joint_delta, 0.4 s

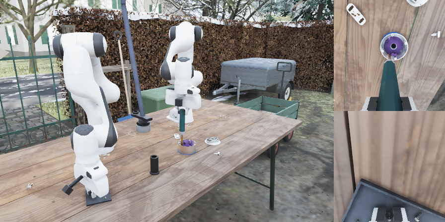R joints -42 24 6 146 -12 11 -119, 425 -605 780, 0 0 -100, -100 -7 0, 9. L joints 49 5 1 128 0 48 -27, 408 -48 997, 0 0 -100, 97 23 0, 28. Camera 1232 -954 1387, -69 66 -30, 69 72 0

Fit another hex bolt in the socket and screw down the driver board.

R502507497498498496502501 L500503501500500497501473
